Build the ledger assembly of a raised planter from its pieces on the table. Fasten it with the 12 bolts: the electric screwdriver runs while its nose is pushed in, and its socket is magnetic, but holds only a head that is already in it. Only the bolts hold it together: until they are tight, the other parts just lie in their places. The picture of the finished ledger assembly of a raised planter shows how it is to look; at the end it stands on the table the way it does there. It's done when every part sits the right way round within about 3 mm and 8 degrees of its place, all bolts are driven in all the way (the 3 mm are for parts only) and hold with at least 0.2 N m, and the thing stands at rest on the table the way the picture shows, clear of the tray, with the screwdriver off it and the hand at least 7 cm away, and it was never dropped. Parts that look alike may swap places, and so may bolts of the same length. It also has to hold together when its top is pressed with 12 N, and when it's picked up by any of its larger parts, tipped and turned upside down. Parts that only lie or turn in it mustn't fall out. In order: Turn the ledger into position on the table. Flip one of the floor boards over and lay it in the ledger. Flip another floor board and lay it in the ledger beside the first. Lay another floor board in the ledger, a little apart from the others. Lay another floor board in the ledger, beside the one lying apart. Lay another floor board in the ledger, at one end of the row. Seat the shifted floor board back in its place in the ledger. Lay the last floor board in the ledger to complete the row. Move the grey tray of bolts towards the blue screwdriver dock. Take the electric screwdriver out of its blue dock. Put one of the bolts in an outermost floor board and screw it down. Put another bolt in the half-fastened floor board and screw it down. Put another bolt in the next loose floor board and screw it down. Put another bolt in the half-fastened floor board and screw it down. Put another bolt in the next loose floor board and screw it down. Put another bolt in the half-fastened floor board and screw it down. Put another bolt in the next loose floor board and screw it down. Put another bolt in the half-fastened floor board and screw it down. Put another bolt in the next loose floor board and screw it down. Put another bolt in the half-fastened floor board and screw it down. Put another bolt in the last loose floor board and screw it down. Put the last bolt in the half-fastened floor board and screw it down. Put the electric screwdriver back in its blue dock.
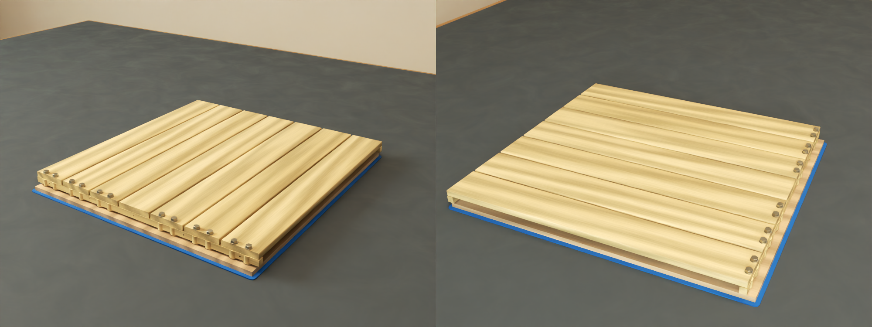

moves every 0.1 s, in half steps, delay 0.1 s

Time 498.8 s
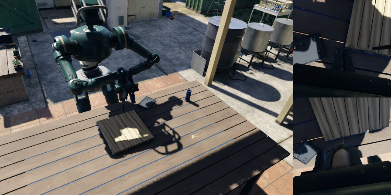C537 R471734546501600499413500451034e402691516 L489758565526585455413500450006e525707646

R422476446e420486457 L445518439e462544425
R419480443 L449520445
R422484443 L462518459
R422486443 L474516472
R421490442 L485508484
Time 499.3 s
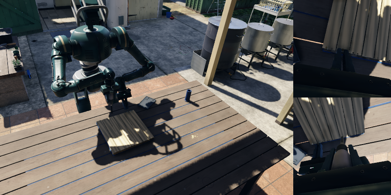C537 R450729532501600499413500451034e380688507 L478763553526585455413500450006e516716631

R421494442
R427500450 L498502499
R437500456
R452500464
R465500473
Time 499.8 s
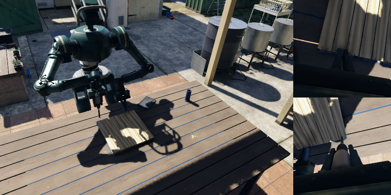C537 R434729520501600499413500451034e362686505 L477764552526585455413500450006e516716630

R481500486
hold
hold
hold
R500498500
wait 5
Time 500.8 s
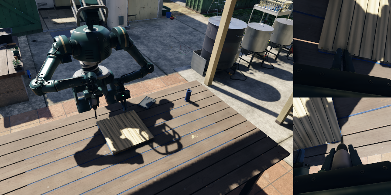C537 R430729517500600499413500451034e356685506 L477764552526585455413500450006e516716630

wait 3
L499502502
L499506504499500502500
L498510506
L496510505499502502500
L497508503499502502500
L500506503499500502500
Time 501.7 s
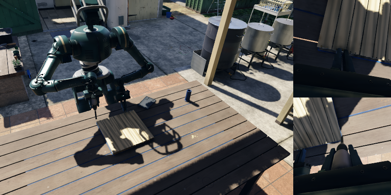C537 R430729517500600499413500451034e356685506 L476765553525585454413498451006e516717631

hold
L500500500
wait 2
L498502499
L498504499
L498506499
L500506500
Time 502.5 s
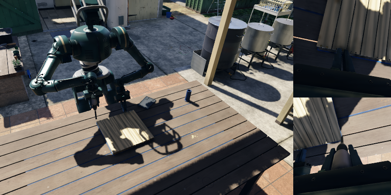C537 R430729517500600499413500451034e356685506 L476766553524585453413498451006e515717632

L500506500
L500508500
L500508500
L500506500
hold
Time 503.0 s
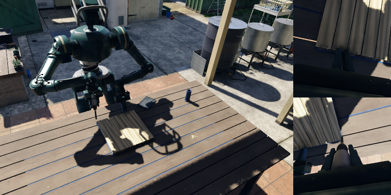C537 R430729517500600499413500451034e356685506 L476768553524585454413498451006e515717632

hold
hold
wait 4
L500500500500500500514
L500500500500500500505
L500500500
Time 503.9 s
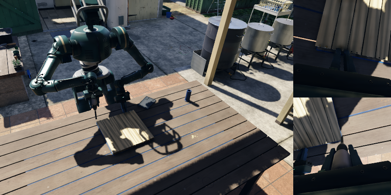C537 R430729517501600499413500451034e356685506 L476768553524585454413498451011e515717632

hold
R503498503
R512498508 L499498502
R524498515e527498497 L497494503
R539496526 L496484507
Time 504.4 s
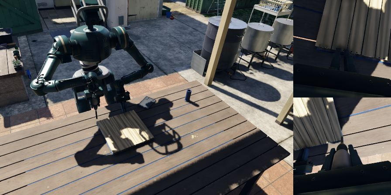C537 R432729518500600499413500451034e357685505 L476768553524585454413498451011e515717632

R552496537 L495472515e510492501
R567498548 L497464521503498505500
R576500553 L508460528507496514504
R579502555 L526466534512492526500
R579508555 L547480538521488537500
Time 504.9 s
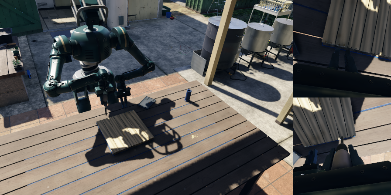C537 R448729529500600499413500451034e375687506 L476760558519588457414494449015e518715634

R576512556 L565494541530484550500
R576516553e581504528 L579502540537480558500
R575518554 L586508541541478560500
R570518550 L586510541544478556503
R563518544 L586512541546478553500
